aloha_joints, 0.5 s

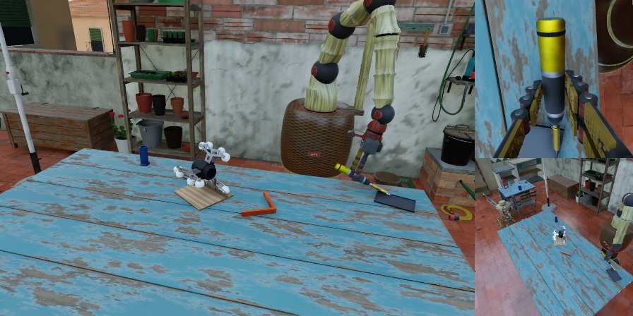R joints -32 22 33 111 -20 22 -35, 381 180 78, -4 -19 -98, -100 4 4, 30. Torso joints 277. Base. Camera 1643 -17 664, -89 -23 -41, -25 97 2
[-0.566, 0.389, 0.584, 1.946, -0.356, 0.377, -0.613, 0.23, 0.277, 0.000, 0.000, 0.000]

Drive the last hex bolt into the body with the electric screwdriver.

[-0.572, 0.399, 0.580, 1.935, -0.347, 0.382, -0.616, 0.00, 0.277, 0.000, 0.000, 0.000]
